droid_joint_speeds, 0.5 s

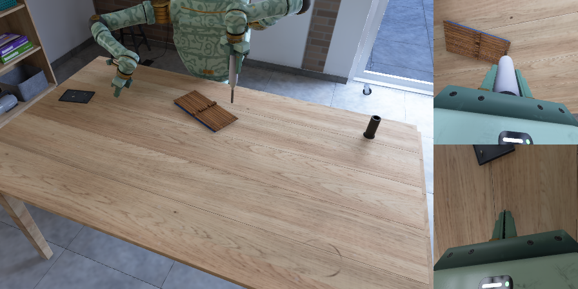R joints 98 62 -98 115 109 -125 13, 468 -385 49, 0 -44 -90, -100 7 -4, 2. L joints 143 34 -113 97 154 -105 54, 516 172 272, 0 0 -100, 56 83 0, 36. Torso joints 204. Base. Camera 1688 298 948, -72 -12 -68, -17 99 1

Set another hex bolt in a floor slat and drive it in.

[0.09, -0.52, -0.23, 0.20, 0.02, -0.34, 0.30, 1.00, 0.00, 0.00, 0.00, 0.00, 0.00, 0.00, 0.00, 0.76, 0.000, 0.000, 0.000, 0.000]
